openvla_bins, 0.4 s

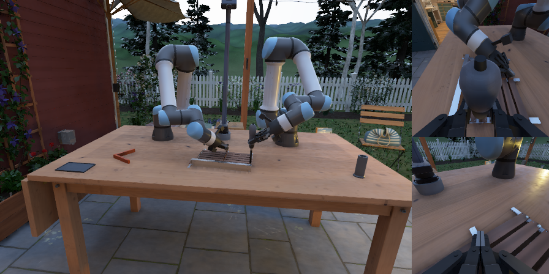R 109 60 1300, 59 33 74, 72 20 -67, 0. L 232 16 1134, -80 48 35, 24 -28 93, 29. Camera 470, 1 -96 -28

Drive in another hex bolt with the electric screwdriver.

128 128 128 128 128 128 1 128 128 128 128 128 128 0
